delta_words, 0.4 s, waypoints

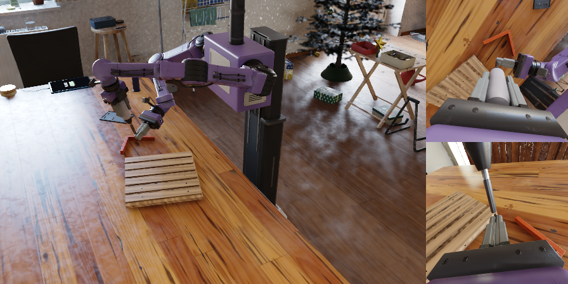R -323 902 1539, -51 43 -74, -82 0 57, 2. L -360 751 1486, 19 94 29, 53 -34 77, 37. Base. Camera 987, 0 52 86, 100 0 0

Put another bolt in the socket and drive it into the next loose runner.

R left 1 up 13 near 3 tipaway 0 close 2 L up 1 close 9 B500500500
